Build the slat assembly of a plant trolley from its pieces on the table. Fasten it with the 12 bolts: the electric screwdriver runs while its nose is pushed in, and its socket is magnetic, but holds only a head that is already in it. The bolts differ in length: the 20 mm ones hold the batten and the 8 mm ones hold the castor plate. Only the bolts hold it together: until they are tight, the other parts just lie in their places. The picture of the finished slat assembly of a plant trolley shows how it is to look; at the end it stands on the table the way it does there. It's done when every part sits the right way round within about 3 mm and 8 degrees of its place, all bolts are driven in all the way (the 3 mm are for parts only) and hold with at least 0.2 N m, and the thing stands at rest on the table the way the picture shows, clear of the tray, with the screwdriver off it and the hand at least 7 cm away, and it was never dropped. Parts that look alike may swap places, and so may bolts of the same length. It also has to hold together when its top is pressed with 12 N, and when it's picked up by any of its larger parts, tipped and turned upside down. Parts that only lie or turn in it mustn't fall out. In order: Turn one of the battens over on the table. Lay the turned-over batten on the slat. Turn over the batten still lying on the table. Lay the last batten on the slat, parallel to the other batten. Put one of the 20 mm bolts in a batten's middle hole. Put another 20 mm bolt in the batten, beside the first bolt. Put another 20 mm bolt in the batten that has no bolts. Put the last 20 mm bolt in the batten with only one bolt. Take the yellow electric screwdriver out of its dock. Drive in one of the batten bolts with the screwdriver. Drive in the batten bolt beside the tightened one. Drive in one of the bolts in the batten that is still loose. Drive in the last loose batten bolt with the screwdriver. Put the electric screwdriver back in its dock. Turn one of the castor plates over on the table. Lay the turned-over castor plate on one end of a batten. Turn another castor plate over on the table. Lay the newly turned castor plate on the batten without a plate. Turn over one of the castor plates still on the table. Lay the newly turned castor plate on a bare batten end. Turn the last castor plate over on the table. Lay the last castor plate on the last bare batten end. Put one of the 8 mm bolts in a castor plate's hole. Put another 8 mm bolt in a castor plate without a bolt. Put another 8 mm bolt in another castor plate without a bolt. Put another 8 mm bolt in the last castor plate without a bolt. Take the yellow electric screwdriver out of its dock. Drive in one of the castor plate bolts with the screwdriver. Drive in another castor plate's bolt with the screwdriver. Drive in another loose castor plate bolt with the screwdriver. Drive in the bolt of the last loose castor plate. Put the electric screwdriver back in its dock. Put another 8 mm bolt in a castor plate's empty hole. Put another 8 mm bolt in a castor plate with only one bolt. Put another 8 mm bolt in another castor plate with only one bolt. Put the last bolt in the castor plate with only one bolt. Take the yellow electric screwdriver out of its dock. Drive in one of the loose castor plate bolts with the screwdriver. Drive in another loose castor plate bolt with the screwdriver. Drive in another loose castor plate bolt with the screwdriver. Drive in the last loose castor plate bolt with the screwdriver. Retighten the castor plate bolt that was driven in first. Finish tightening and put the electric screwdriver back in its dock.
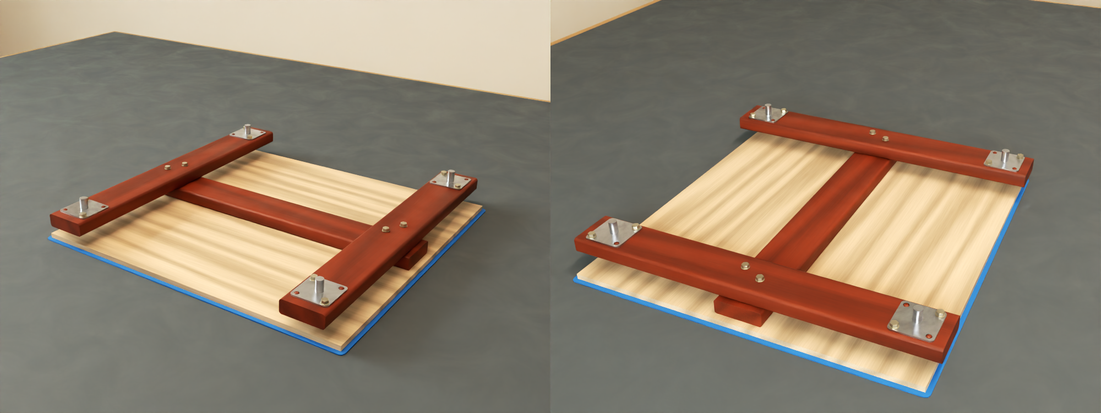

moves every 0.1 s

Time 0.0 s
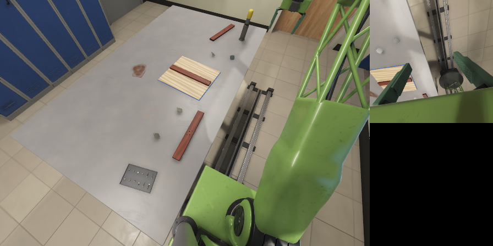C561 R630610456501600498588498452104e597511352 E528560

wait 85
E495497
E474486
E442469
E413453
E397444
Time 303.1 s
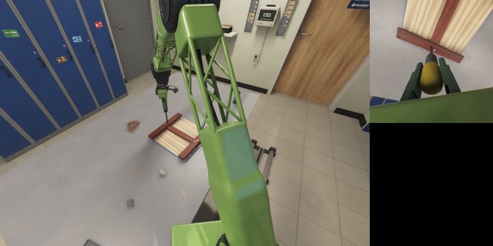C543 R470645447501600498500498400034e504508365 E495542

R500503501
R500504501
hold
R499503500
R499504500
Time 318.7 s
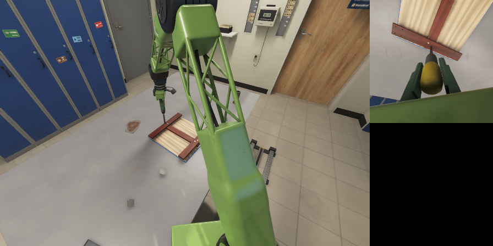C543 R466645445500600498500498400034e502508365 E495542

R499504501
hold
hold
R500503500
hold
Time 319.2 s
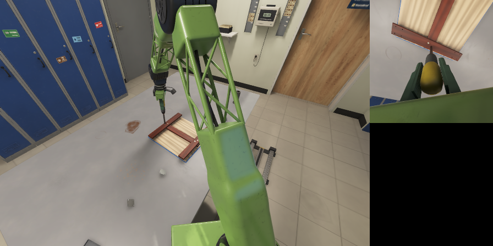C543 R466646445500600498500498400034e502508365 E495542

hold
hold
R499504501
hold
hold
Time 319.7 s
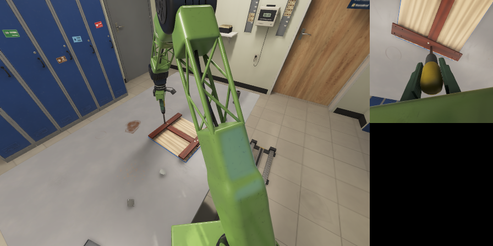C543 R466646445500600497500497400034e502508365 E495542

hold
hold
hold
hold
hold
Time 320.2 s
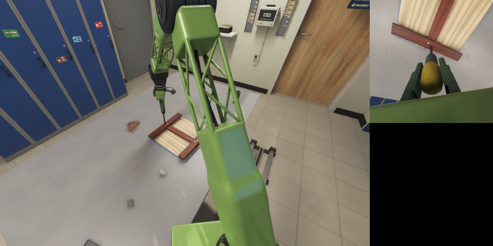C543 R466646445500600497500497400034e502508365 E495542

hold
R500504500
hold
hold
hold
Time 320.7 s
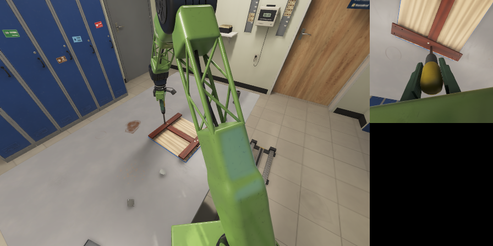C543 R466646445500600498500498400034e502508365 E495542

hold
hold
hold
hold
hold
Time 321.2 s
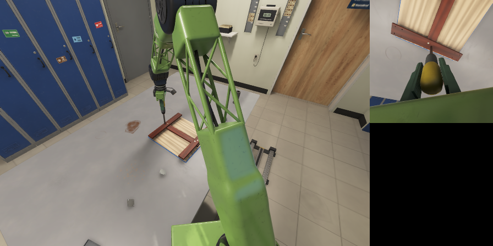C543 R466646445500600498500498400034e502508365 E495542

hold
hold
hold
hold
R499503501
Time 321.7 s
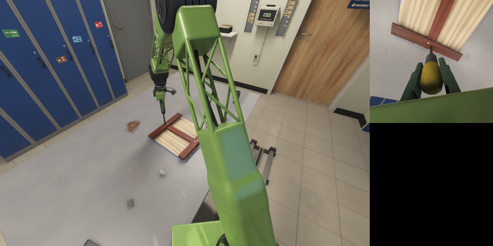C543 R466646445500600498500498400034e502508365 E495542

hold
hold
R500503500
hold
R499503501
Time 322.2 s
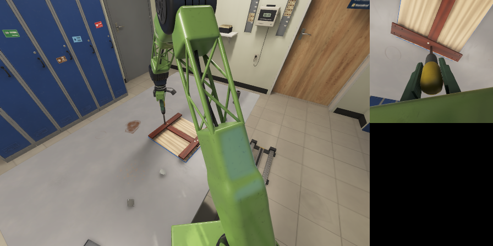C543 R466647445500600498501498400034e502508365 E495542

hold
hold
hold
hold
hold
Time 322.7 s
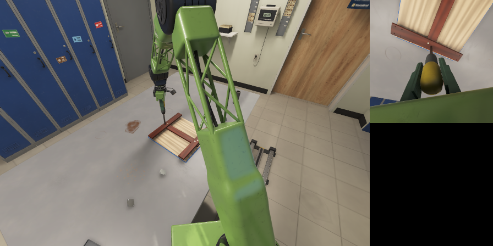C543 R466647445500600497500497400034e501508366 E495542

hold
hold
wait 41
R500501500
R500498501
R499496501
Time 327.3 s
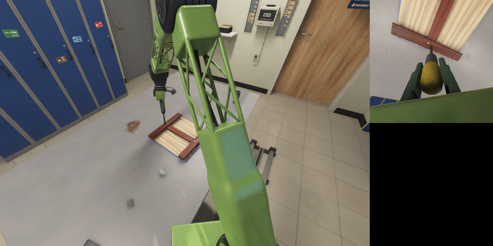C543 R466646445500600497500497400034e502508365 E495542

R500494501
R504488502
R510482504501501501500
R522484511500503500500
R534486518500505500500
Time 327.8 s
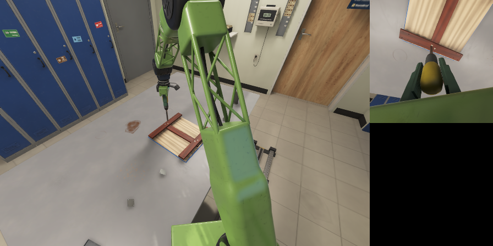C543 R473639448499600498497498400034e506506364 E495542

R541488522500506500500
R543487523500506500500
R543489523500505500500
R542491523500505499500
R542492523500506499500
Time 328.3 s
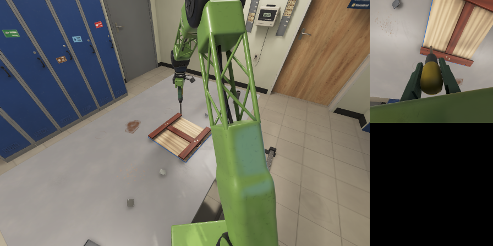C543 R497634461499600498486498401034e519506368 E495542

R543492524501506500500
R544491524501506500500
R543492523500506500500
R542493522500506500500
R542493522500506500500
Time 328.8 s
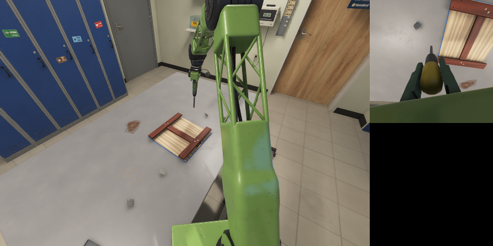C543 R521629474498600498474498403034e533508374 E495542

R541492523500505499500
R542492523500505499500
R543492522500506500500
R543492523501506500500
R543492524501506500500
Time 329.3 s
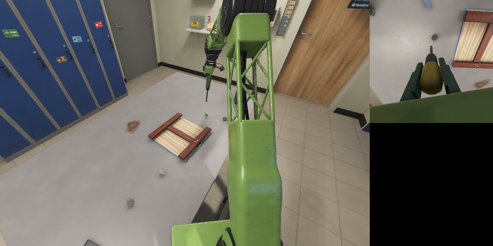C543 R544625487498600498464498407034e545514381 E495542

R543490523500506500500
R544491522500506500500
R543492521500506499500
R543493521500506499500
R542495522501506500500
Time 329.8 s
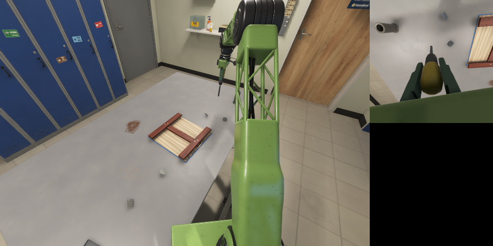C543 R569621500498600498453498412034e558522389 E495542

R542495524501505500500
R543495525500505500500
R543496525500506500500
R544495524501506500500
R543494523501506499500
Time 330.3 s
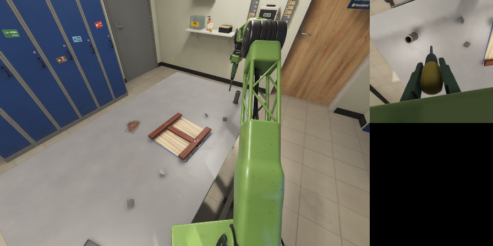C543 R591618512498600499445498417034e572536399 E495542

R542496523500506499500
R540497522500505500500
R537498519500505500500
R529499515500504500500
R519500511501503500500
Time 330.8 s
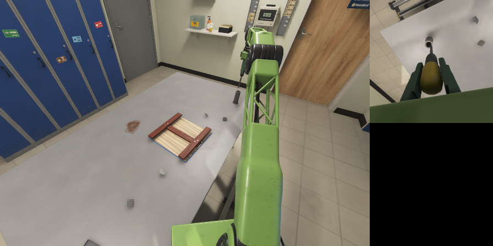C543 R612617524498600499436498423034e584558410 E495542

R510500505
hold
hold
hold
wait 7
R501506500
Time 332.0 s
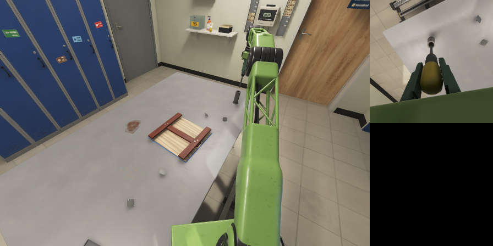C543 R614617524498600500436498423034e586561412 E495542

R501514500
R501519500
R500521500
R500524500
R501527500
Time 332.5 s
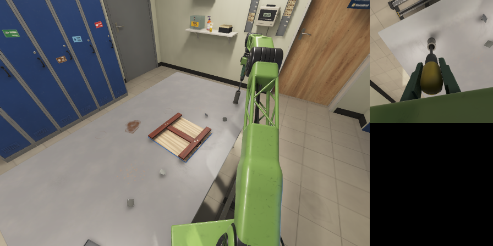C543 R614626525498600500436498423034e586561412 E495542

R501530500
R500531500
R499528500
R500522499
R500519499
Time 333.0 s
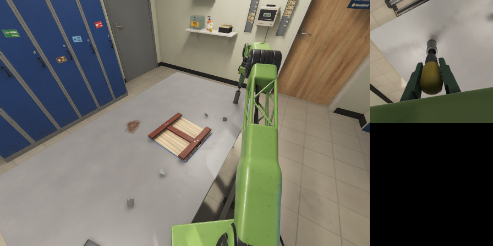C543 R614644525498600500436498423034e586564413 E495542

R500517500
R499513500
R499509500
R499505500
R499505500
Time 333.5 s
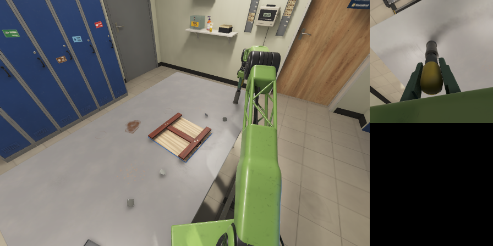C543 R614651525498600500436498423034e587566414 E495542

hold
R500500500
hold
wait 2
R500500500
R500501500
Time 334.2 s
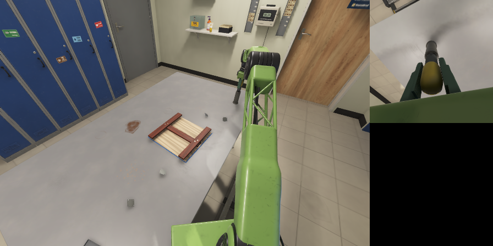C543 R614652525498600500436498423034e586566414 E495542

R500502500
R500502500
R500502501500500500500
R500501501
hold
hold
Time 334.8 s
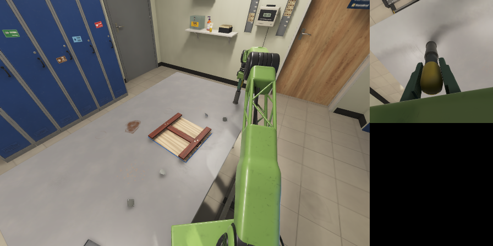C543 R614653525498600499436498423034e587567415 E495542

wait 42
R500500501
R500499501
R500498501
R500499501501500500517
hold
hold
R500500500500500500500
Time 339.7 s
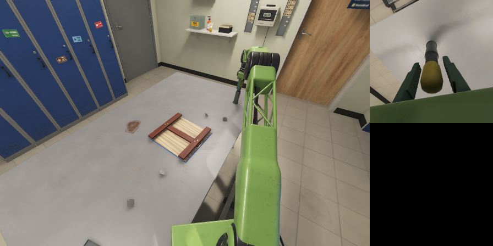C543 R614653525498600499436498423051e587567414 E495542

R500498500
R500490500
R500480500500500500503
R500471500
R500467500500500500505
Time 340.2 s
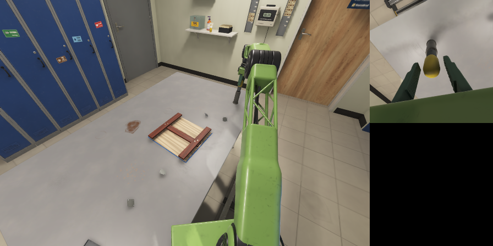C543 R614644525498600499436498423055e586564413 E495542

R500464500
R500465500
R501465500
R500466498500500500503
R496469492
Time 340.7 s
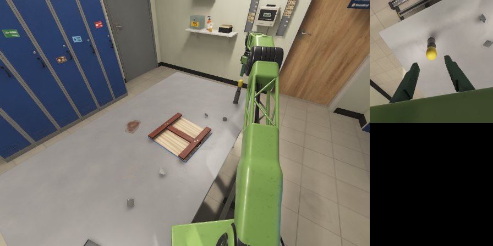C543 R614623524498600500436499423059e586560411 E495542

R491476485
R486491476
R483504470499500500500
R481513466499500500497
R479522465
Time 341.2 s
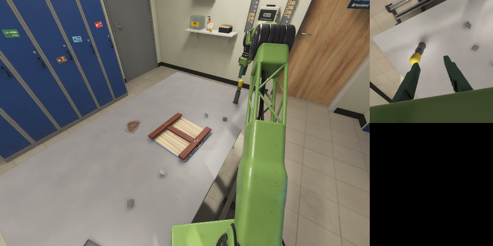C543 R606622511498600499436498423056e580539399 E495542

R478527465
R479529466
R480531468
R479533469
R480535469500500500497
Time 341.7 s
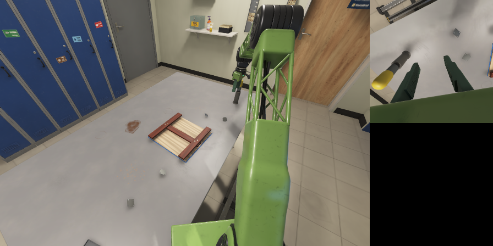C543 R593641490498600499436498423056e574526390 E495542

R482536469
R483537471
R484540474
R485542476499500500500
R485543476
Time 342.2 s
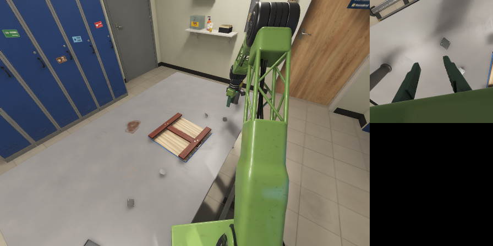C543 R584664475499600499436498423054e570524389 E495542

R486543478
R488541479
R491534483
R493523489
R495513494
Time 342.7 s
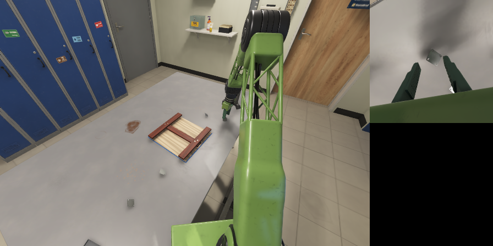C543 R579682466499600499436498423054e568529394 E495542

hold
hold
hold
R500500500
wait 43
R499499500499496502500
